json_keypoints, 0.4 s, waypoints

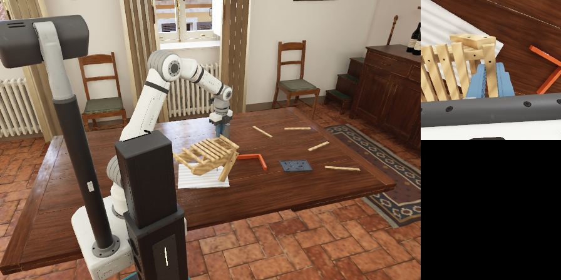R 193 -521 193, 6 1 -100, 6 -100 0, 15. Base. Camera -782 227 874, 70 -50 -50, -58 -82 0
{"arm": {"points": [184.8, -521.4, 312.9, 191.4, -503.1, 193.2, 193.7, -537.9, 193.1]}, "base": [0.0, 0.0, 0.000]}

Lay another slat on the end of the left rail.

{"arm": {"points": [186.0, -520.5, 300.5, 192.7, -504.6, 180.8, 194.7, -534.6, 180.7]}}
